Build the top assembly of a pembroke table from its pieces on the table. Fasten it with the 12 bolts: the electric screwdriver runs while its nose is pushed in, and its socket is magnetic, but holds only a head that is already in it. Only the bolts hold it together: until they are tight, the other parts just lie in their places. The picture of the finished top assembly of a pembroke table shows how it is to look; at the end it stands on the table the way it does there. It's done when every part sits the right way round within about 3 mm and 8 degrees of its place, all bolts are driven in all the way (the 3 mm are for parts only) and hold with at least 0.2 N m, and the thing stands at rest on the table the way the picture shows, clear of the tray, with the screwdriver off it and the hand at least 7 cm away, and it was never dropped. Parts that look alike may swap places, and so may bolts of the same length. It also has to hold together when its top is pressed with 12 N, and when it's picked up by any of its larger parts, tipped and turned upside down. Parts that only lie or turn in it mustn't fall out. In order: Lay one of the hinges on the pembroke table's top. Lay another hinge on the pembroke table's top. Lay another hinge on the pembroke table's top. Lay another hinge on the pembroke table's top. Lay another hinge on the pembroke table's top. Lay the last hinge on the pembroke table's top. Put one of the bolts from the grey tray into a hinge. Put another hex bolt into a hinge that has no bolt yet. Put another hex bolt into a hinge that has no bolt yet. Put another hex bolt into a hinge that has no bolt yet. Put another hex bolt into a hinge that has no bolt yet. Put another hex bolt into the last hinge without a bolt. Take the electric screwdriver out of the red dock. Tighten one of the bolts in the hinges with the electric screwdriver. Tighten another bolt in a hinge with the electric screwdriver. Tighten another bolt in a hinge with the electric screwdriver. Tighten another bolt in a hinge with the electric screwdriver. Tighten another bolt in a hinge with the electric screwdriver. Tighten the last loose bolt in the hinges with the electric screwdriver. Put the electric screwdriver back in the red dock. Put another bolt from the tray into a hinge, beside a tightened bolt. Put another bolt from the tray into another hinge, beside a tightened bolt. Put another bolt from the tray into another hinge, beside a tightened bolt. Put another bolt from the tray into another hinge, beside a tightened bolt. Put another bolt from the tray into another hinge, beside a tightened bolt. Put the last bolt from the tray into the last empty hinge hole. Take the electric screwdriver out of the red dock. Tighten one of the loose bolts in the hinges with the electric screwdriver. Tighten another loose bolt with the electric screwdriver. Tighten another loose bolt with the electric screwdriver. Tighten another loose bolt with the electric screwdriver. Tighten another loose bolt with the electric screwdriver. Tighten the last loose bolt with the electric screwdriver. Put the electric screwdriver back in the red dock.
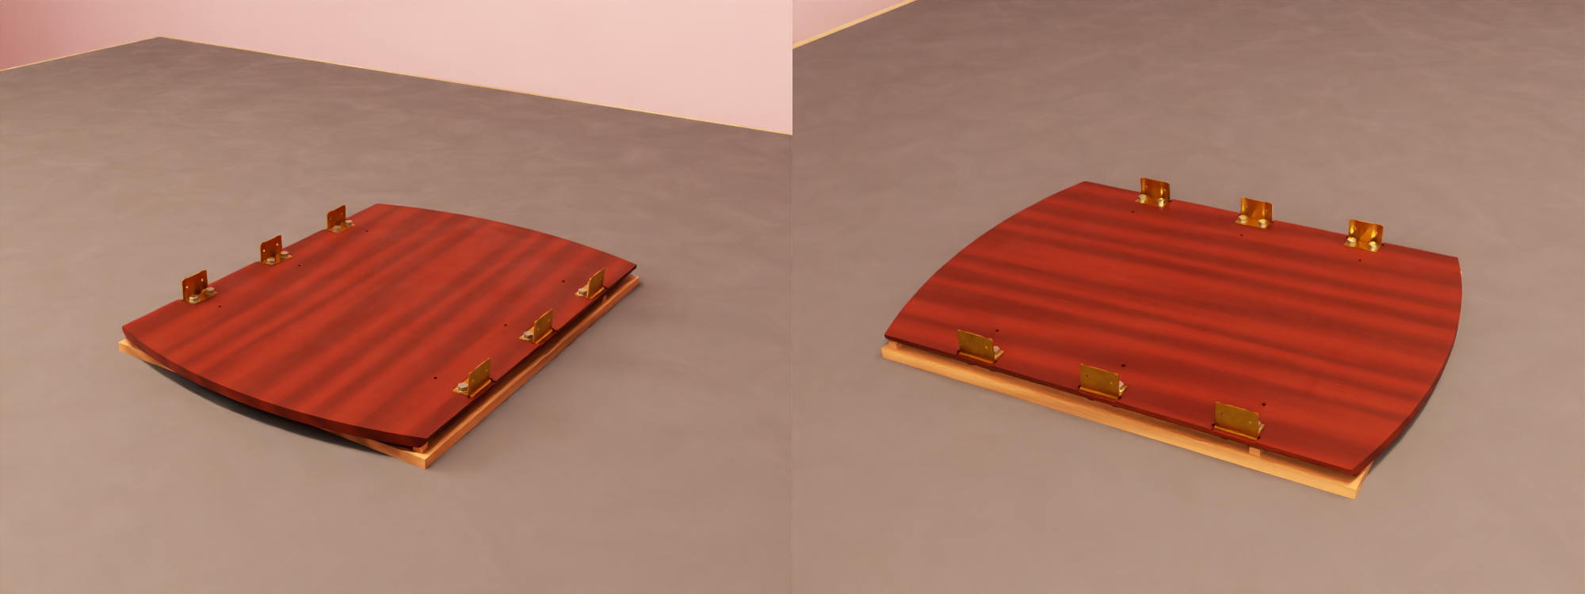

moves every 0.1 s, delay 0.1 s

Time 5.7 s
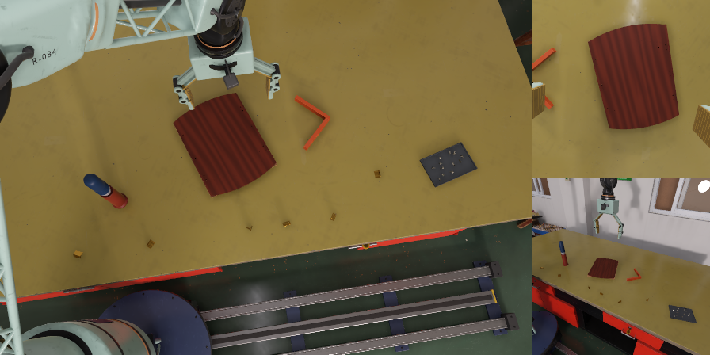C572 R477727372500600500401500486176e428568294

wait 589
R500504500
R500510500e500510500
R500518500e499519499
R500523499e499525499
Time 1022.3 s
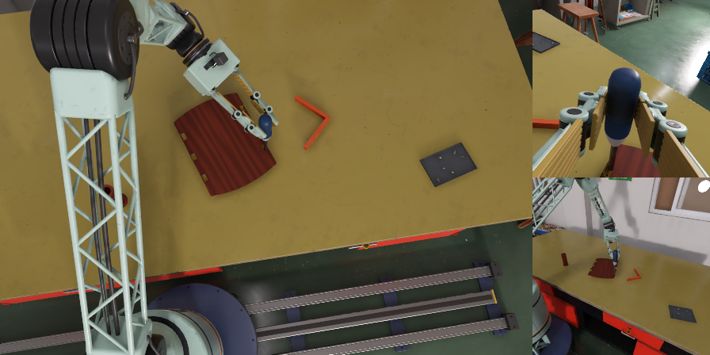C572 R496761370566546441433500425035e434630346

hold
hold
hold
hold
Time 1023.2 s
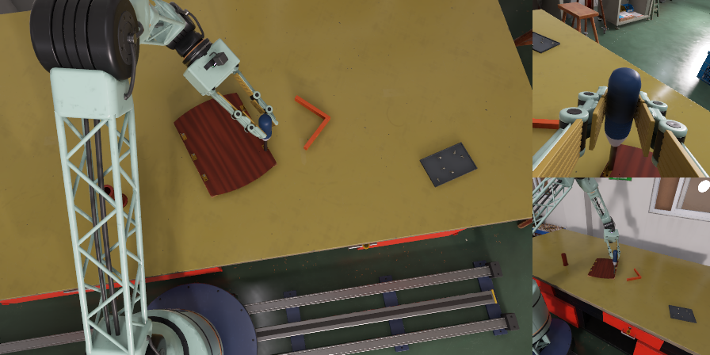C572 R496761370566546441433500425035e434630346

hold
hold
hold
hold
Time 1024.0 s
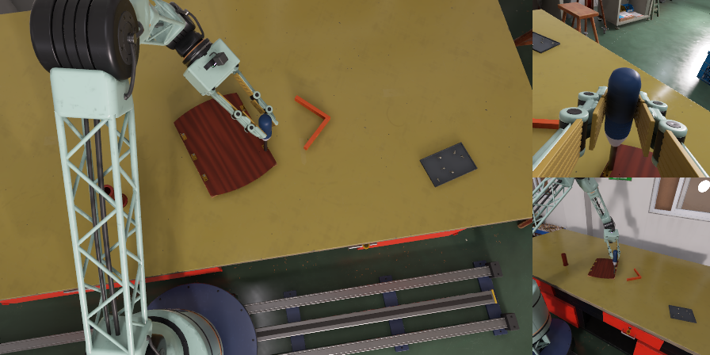C572 R496761370566546441433500425035e434630346

hold
hold
R499501499
R496499498
R492498495502500498500
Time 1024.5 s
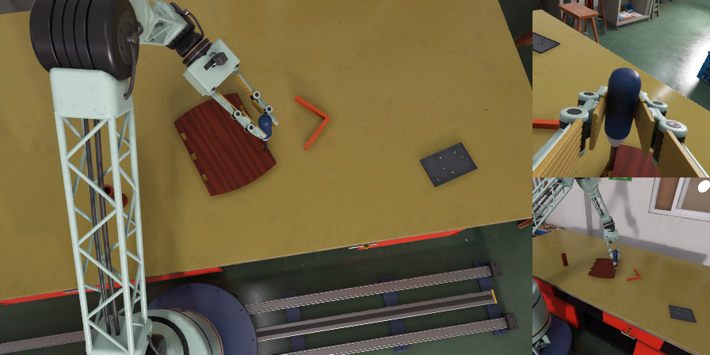C572 R496760370567546441433500425035e434630346

R487500493503500496500
R483502491503501494500
R481504490504502492500
R480504489505502491500
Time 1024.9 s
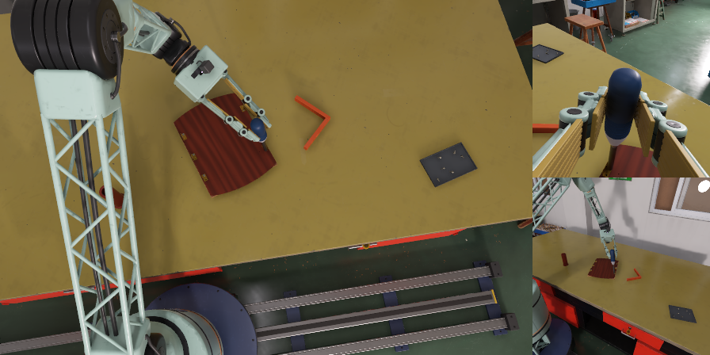C572 R491760367572542444435512425035e429628345

R480504489505501490500
R482506491504502491500
R485505492504503492500
R489504494504503494500
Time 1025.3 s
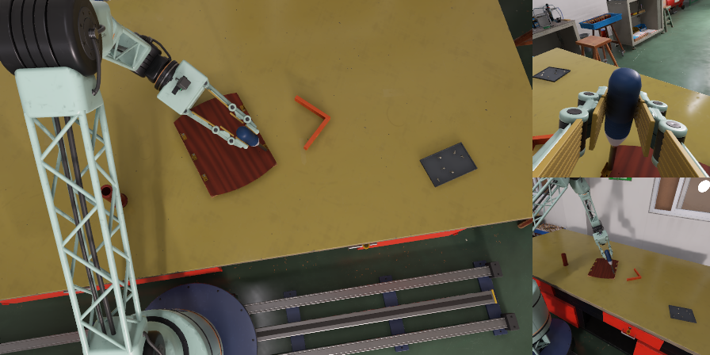C572 R483762363579533449440531426035e420631347

R494503496503502496500
R497501498501501498500
hold
R500498499500501500500
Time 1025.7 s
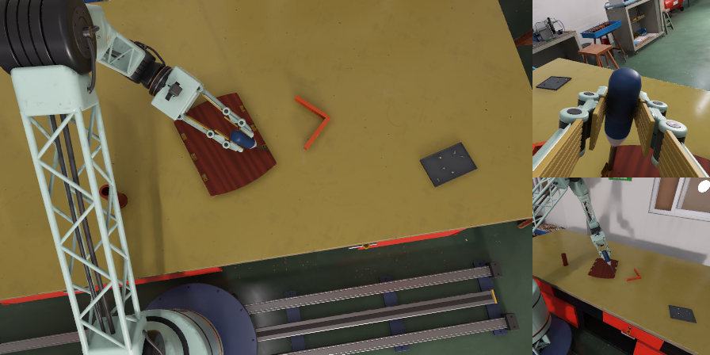C572 R480763362580530449441537429035e416633349

R500497499
R499495499
R499495500
R499495502
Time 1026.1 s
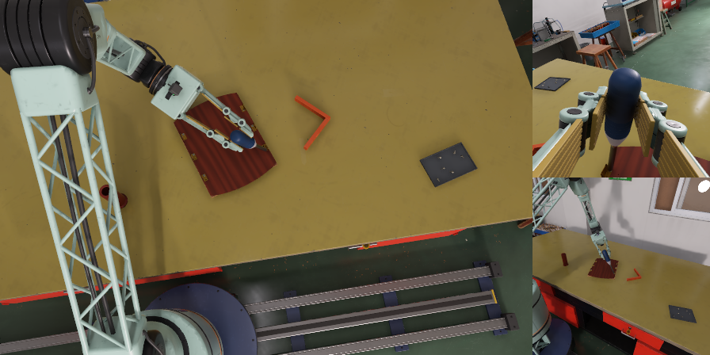C572 R480762361580530448440537429035e417633349

R499494505499500502500
R500493512497500505500
R503493521496500508500
R506494530494500511500
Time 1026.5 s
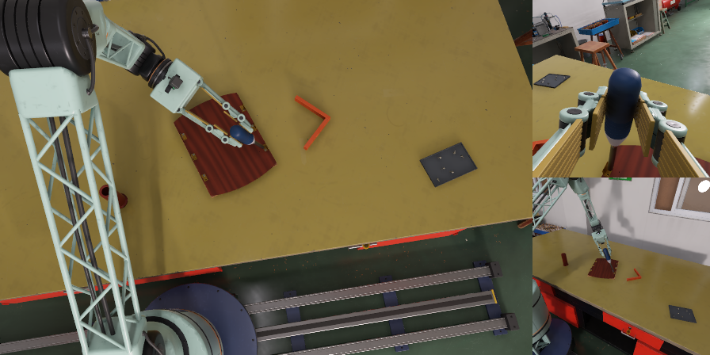C572 R480759365578533447438531428035e417631348

R507494534493500513500
R508494535493499513500
R508496535494498513500
R507497529495498510500
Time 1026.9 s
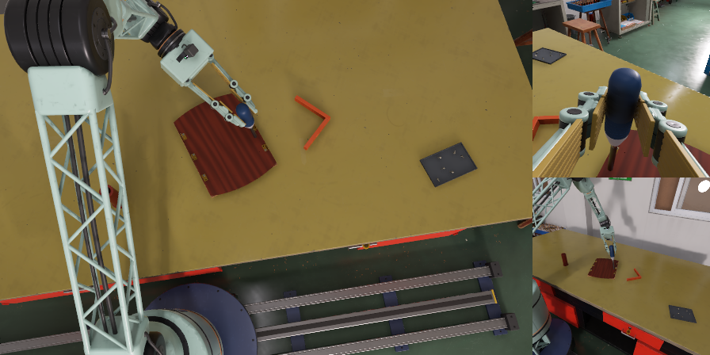C572 R483757379570542442433511427035e423633349

R505499522496498507500
R504500513498498503500
R504501506499499501500
R503501502500499500500
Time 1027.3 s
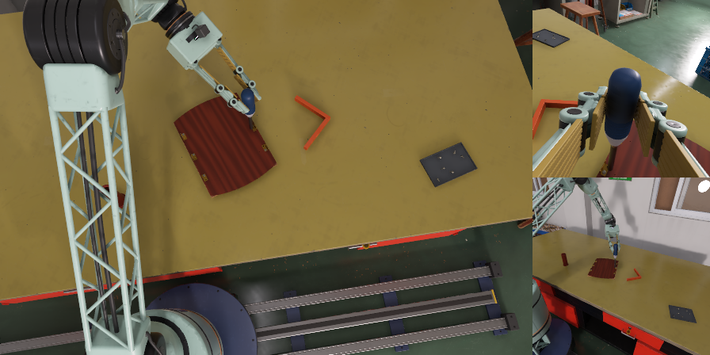C572 R485757387566546440433501426035e427636352

R502501501
R501500501
hold
hold
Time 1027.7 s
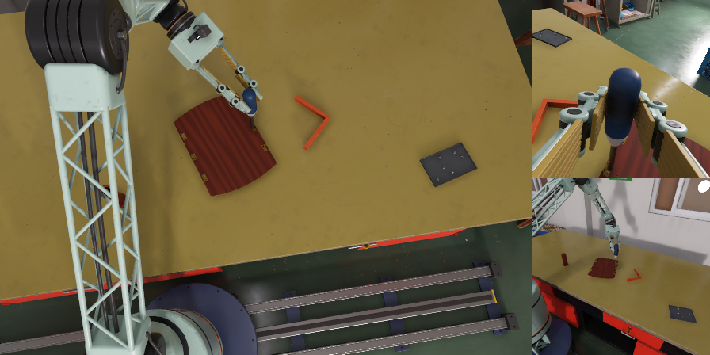C572 R486757388566546441433501426035e428637352

hold
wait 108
R500500502
R499500505
R499501505
